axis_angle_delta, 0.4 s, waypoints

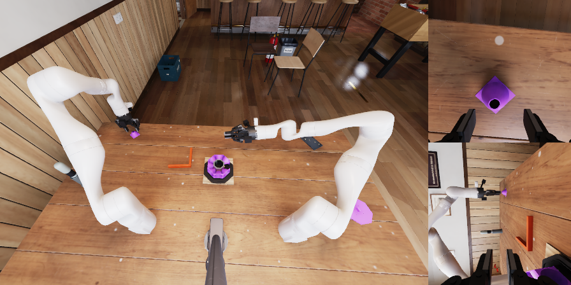R 487 -49 163, 0 98 -18, 0 -18 -98, 18. L 592 575 65, 0 0 -100, 9 -100 0, 60. Camera -85 4 819, 62 3 -79, 5 -100 0

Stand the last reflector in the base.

right rotation: 0.78 -0.37 -0.51 0.1
left position: 0.4 0.5 -1.0; rotation: 0.00 0.00 -1.00 25.5
